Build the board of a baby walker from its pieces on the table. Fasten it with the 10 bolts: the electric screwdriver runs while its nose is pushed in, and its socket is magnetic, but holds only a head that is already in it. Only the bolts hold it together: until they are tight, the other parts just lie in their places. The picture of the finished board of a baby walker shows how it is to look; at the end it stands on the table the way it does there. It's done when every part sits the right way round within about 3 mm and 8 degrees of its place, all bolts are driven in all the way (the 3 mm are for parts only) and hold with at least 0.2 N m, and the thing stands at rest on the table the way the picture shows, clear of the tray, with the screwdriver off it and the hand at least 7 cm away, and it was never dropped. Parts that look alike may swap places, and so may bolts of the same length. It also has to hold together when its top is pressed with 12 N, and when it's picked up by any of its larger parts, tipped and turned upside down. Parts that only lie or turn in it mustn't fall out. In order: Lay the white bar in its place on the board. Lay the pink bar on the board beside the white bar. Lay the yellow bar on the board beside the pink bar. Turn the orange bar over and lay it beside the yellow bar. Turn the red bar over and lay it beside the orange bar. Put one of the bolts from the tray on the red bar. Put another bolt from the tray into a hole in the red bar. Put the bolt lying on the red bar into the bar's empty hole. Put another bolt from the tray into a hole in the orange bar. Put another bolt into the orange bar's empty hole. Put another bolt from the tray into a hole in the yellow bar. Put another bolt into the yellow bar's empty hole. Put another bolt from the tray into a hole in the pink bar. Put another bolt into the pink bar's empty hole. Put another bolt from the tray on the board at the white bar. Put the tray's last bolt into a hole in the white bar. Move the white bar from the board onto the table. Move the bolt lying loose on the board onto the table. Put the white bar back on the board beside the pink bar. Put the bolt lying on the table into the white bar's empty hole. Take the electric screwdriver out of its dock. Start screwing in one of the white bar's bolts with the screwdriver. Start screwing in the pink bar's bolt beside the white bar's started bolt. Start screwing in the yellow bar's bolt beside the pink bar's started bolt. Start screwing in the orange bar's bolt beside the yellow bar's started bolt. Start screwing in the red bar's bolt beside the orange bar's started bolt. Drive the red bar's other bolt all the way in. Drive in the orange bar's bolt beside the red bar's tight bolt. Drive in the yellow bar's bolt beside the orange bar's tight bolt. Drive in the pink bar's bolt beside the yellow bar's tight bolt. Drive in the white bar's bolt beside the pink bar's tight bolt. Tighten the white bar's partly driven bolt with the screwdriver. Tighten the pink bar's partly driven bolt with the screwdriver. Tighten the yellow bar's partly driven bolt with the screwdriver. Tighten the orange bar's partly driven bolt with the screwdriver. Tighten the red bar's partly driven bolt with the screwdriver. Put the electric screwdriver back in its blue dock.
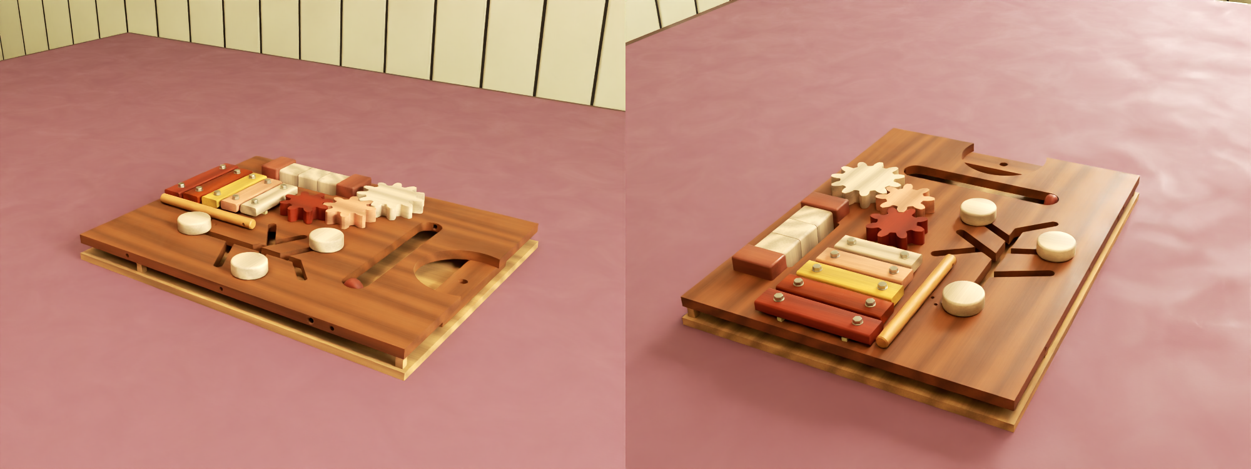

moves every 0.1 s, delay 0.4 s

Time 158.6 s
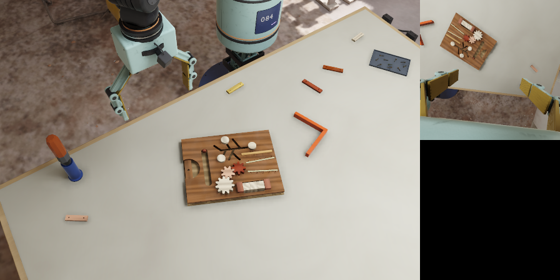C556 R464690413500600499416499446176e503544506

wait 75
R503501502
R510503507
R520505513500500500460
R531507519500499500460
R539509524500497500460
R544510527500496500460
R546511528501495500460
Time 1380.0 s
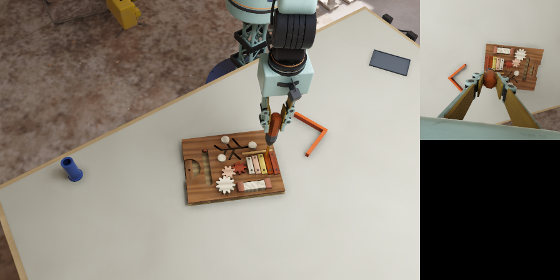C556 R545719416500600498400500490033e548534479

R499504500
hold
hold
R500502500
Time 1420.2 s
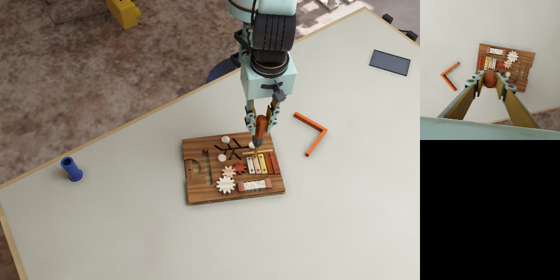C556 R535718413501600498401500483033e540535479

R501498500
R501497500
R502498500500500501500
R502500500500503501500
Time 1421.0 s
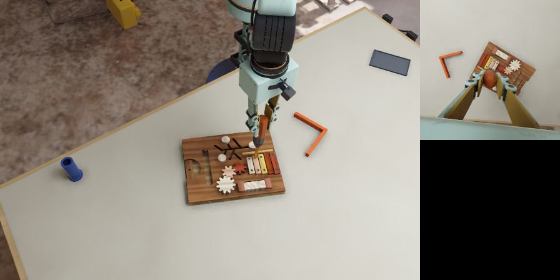C556 R536718413501600499413500451033e540535479

R500502500499519501500
R500501500500516500500
R501499500500509500500
hold
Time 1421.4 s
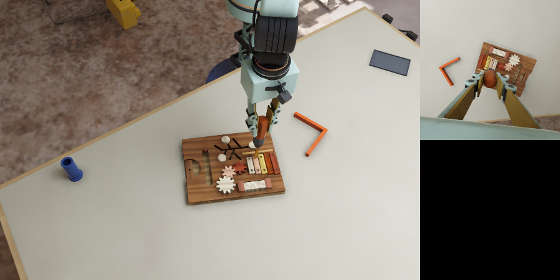C556 R536719413501600499404500472033e541536479

hold
R500500500
hold
hold
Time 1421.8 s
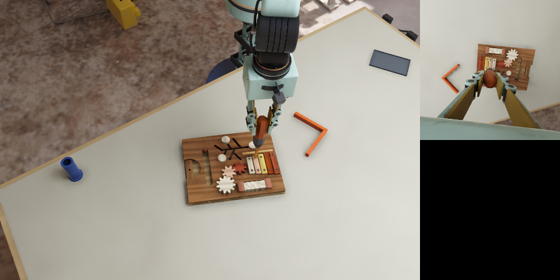C556 R536718413500600499400500490033e541536479

hold
hold
hold
hold
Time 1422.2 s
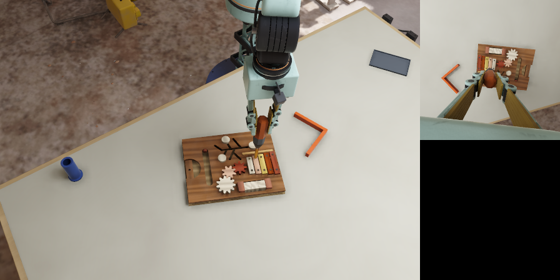C556 R536718413500600499400500490033e542536479

hold
hold
hold
hold
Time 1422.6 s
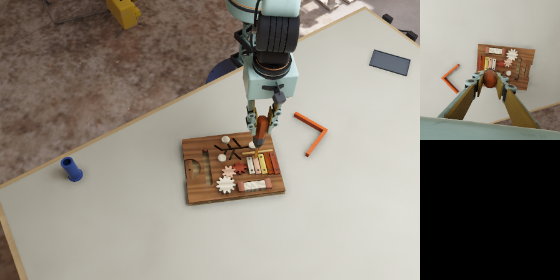C556 R536718413500600499400500490033e542536479

hold
R500501500
R500502500
hold
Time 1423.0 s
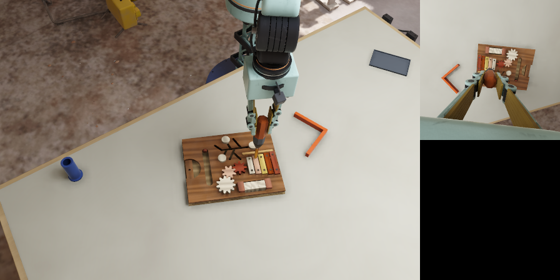C556 R536718413500600499400500490033e542536479

R500502500
R501503500
hold
R500502500
